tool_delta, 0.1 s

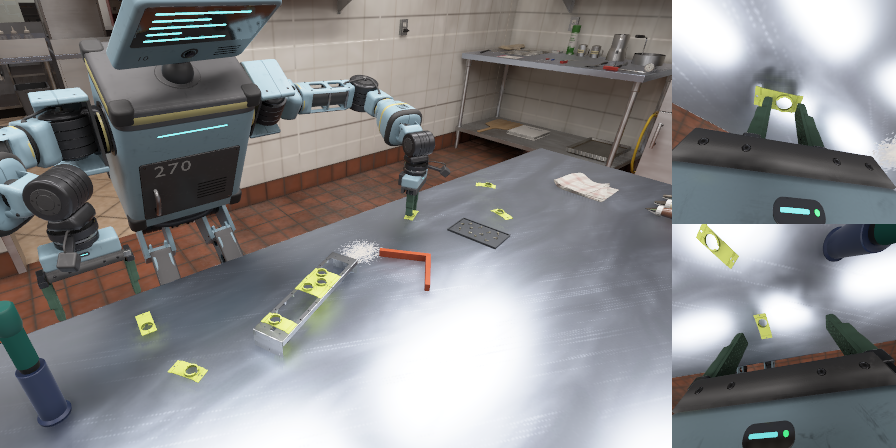R -420 469 556, 0 100 0, -80 0 -60, 110. L 233 576 1105, -1 100 0, -44 0 -90, 33. Base. Camera 601, 0 49 87, 100 0 0

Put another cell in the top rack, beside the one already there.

R500500500500500500500 L500501508 B500500500
